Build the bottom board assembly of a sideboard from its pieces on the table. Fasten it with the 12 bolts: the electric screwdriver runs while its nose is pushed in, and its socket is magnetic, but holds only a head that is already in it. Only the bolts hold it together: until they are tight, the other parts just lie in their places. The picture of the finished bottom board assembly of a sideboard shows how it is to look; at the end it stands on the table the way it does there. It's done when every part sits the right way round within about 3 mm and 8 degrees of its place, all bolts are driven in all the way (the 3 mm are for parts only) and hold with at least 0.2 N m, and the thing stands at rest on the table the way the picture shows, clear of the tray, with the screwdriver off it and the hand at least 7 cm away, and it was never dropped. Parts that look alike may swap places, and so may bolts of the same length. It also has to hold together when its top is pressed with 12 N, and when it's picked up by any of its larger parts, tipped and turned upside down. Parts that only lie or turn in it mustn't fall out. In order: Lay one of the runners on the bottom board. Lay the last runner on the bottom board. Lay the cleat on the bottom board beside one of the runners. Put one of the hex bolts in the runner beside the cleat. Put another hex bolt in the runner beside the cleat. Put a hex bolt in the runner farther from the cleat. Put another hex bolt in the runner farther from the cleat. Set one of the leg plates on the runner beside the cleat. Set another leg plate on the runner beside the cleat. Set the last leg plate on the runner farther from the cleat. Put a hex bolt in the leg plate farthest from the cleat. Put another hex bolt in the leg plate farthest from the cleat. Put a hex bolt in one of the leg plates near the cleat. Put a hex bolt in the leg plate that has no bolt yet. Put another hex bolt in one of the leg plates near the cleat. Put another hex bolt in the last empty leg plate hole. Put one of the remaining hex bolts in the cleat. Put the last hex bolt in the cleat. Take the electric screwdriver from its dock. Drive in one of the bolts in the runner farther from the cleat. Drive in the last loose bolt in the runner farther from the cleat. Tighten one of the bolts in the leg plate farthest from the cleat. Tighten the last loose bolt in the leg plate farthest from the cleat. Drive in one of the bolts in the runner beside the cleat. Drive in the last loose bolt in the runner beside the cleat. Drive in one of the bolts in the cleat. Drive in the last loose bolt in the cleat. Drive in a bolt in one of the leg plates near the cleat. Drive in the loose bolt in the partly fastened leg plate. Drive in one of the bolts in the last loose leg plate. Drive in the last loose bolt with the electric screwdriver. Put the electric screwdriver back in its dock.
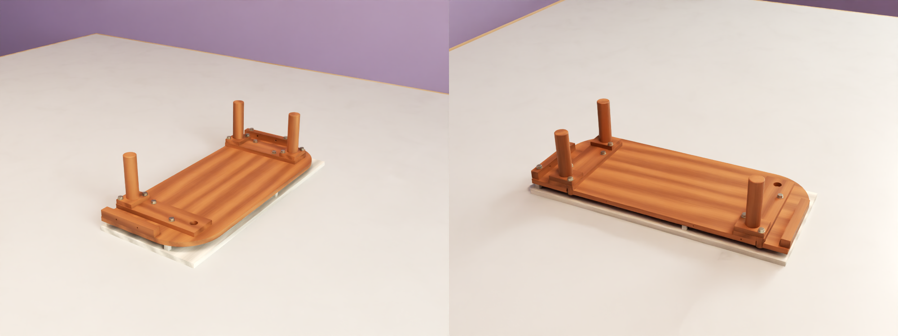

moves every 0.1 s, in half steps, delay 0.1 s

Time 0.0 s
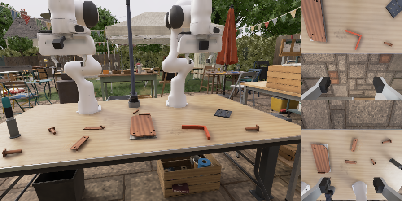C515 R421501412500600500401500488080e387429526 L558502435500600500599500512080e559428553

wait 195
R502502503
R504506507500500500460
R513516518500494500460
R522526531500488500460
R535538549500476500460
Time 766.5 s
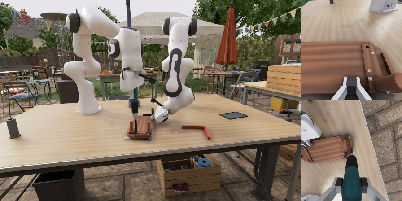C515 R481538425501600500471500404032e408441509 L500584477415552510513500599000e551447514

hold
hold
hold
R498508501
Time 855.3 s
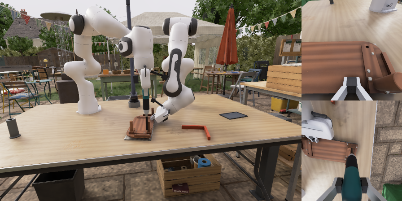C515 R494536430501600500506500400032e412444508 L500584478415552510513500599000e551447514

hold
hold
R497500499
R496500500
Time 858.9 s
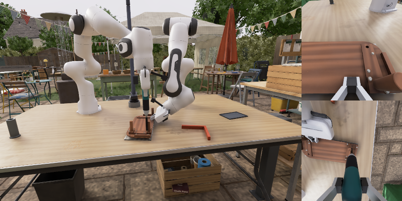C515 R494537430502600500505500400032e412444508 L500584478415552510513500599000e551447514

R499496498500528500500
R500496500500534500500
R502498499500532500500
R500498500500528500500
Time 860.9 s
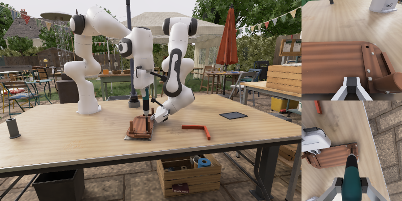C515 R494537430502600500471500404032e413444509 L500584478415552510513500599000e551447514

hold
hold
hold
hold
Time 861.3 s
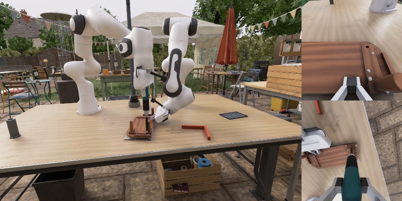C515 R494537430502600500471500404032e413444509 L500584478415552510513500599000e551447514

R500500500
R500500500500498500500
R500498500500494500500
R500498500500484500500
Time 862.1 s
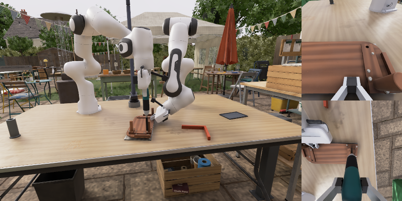C515 R494537430501600500493500400032e413444508 L500584478415552510513500599000e551447514

R500498500500466500500
R500498500500466500500
R500498500500464500500
R500498500500464500500
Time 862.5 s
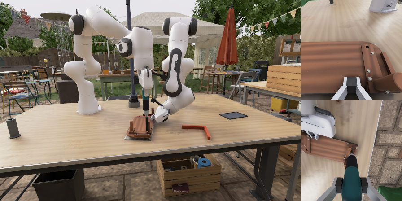C515 R494537430501600500519500402032e412444507 L500584478415552510513500599000e551447514

R500500500500466500500
R500500500500478500500
R500502500500490500500
hold
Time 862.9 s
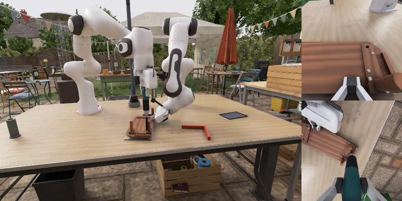C515 R494537430501600500538500408032e411444507 L500584478415552510513500599000e551447514

hold
R500502500
hold
hold
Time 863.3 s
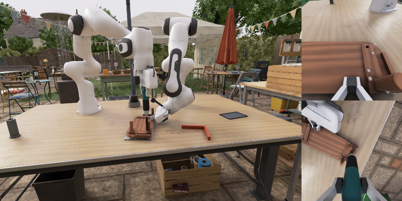C515 R494537430502600500539500408032e411444507 L500584478415552510513500599000e551447514

hold
hold
hold
hold
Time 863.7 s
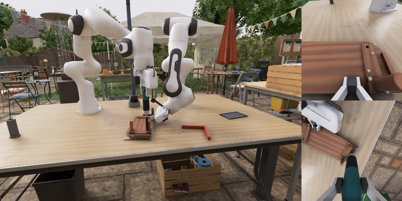C515 R494537430502600500539500408032e411444506 L500584478415552510513500599000e551447514

hold
hold
hold
hold
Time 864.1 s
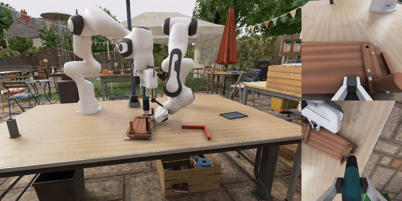C515 R494537430502600500539500408032e411444507 L500584478415552510513500599000e551447514

hold
hold
hold
R502500499
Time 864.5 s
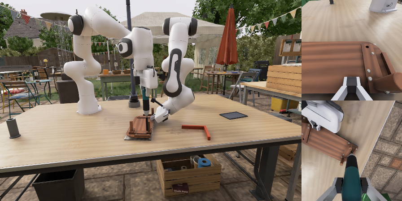C515 R494537430502600500539500408032e411444507 L500584478415552510513500599000e551447514

hold
R500500500
hold
R497500499
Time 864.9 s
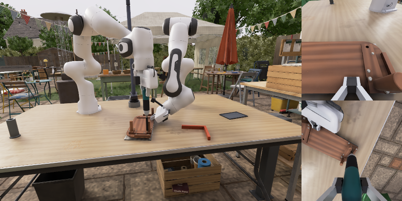C515 R494537430501600500539500408032e411444506 L500584478415552510513500599000e551447514

R497500499
hold
hold
R501500502
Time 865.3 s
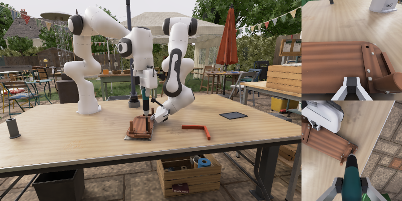C515 R494537430502600500539500408032e411444507 L500584478415552510513500599000e551447514

hold
hold
hold
hold
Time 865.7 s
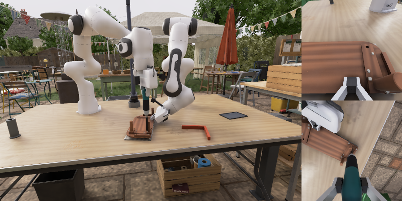C515 R494537430502600500539500408032e411444507 L500584478415552510513500599000e551447514

hold
hold
hold
hold
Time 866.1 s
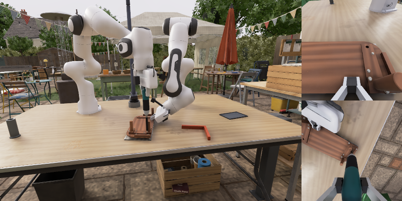C515 R494537430502600500539500408032e411444507 L500584478415552510513500599000e551447514

hold
hold
hold
hold
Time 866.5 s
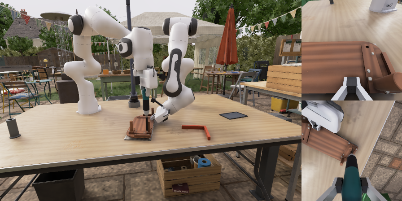C515 R494537430502600500539500408032e411444507 L500584478415552510513500599000e551447514

hold
hold
hold
R502498499
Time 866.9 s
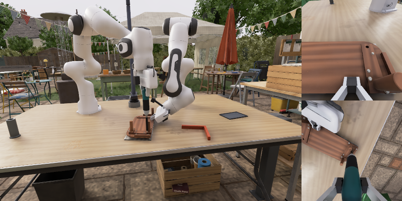C515 R494537430502600500539500408032e411444507 L500584478415552510513500599000e551447514

hold
R502496499
R500488500
R499480498
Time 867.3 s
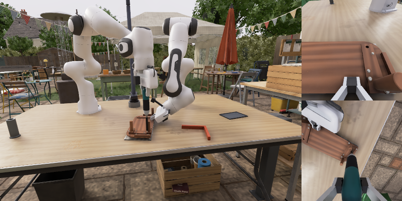C515 R494536430501600501539500408032e411444506 L500584478415552510513500599000e551447514

R495466496500508500500
R494458494500518500500
R495450496500528500500
R499450498500534500500
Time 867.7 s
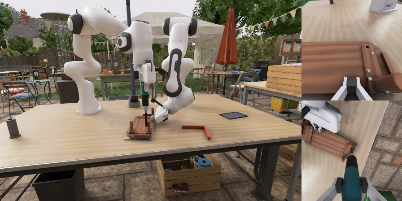C515 R494529429501600500530500405032e410443508 L500584478415552510513500599000e551447514

R499460498500534500500
R499470498500528500500
R500486500500520500500
R503498501500510500500
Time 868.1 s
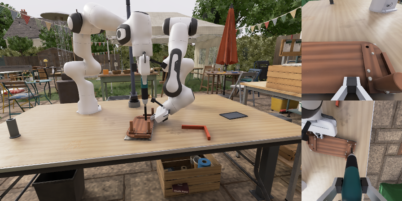C515 R493522429501600500508500400032e409441510 L500584478415552510513500599000e551447514

R503504501
hold
hold
hold
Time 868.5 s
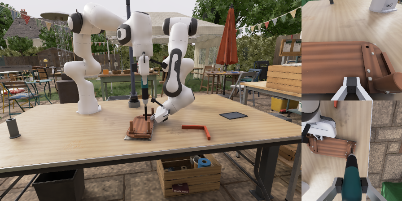C515 R494523429501600500506500400032e410441510 L500584478415552510513500599000e551447514

hold
hold
hold
hold
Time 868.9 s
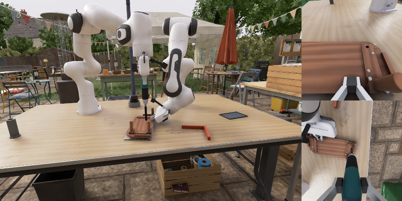C515 R494523429501600500506500400032e410441510 L500584478415552510513500599000e551447514

hold
hold
hold
hold
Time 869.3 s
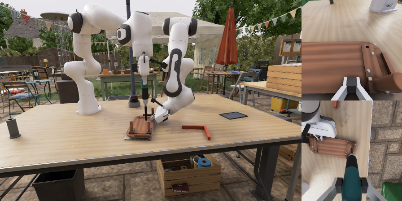C515 R494523429501600500506500400032e410441510 L500584478415552510513500599000e551447514

hold
hold
hold
hold
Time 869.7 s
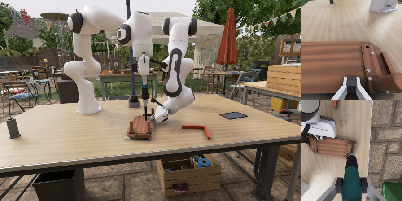C515 R494523429501600500506500400032e410441510 L500584478415552510513500599000e551447514

hold
R500500500500502500500
R500504500500506500500
R500508500500510500500
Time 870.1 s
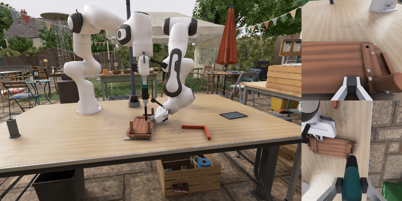C515 R494523429501600500504500400032e410441510 L500584478415552510513500599000e551447514

R498510501500512500500
R498510501500512500500
R500510500500512500500
R502512499500512500500
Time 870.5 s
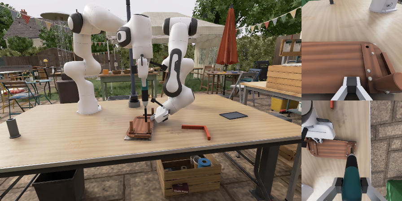C515 R493525429501600500496500400032e410441510 L500584478415552510513500599000e551447514

R499512498500512500500
R499510498500512500500
R500510500500512500500
R501510502500510500500
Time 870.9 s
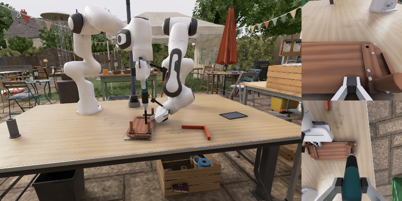C515 R493528429501600500487500401032e411442510 L500584478415552510513500599000e551447514

R498510501500510500500
R499510498500512500500
R500512500500512500500
R501510502500510500500
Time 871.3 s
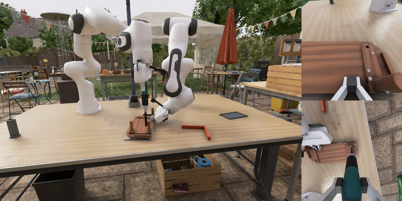C515 R493530429501600500479500402032e411442509 L500584478415552510513500599000e551447514

R499510503500508500500
R501510502500508500500e509502504
R501510502500508500500
R502510503
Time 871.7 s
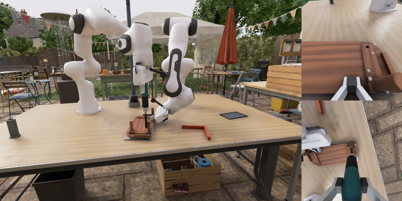C515 R493533429502600500472500404032e412443509 L500584478415552510513500599000e551447514

R501510502
R505510504
R505508502
R504506503
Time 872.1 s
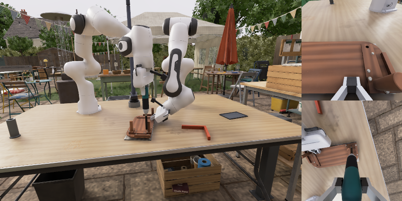C515 R494535430501600500471500404032e413443509 L500584478415552510513500599000e551447514

hold
R499500503
hold
R499500498
